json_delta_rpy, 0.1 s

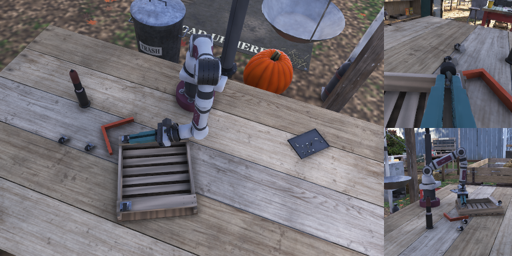R 340 -128 80, 36 -89 -27, -93 -38 1, 9. Camera 806 200 986, -54 -13 -83, -33 94 7

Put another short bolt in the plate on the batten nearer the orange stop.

{"arm": {"position": {"x": -1.8, "y": 3.0, "z": 5.6}, "rotation": {"roll": 0.1, "pitch": -0.8, "yaw": -0.2}, "grip": 0.12}}
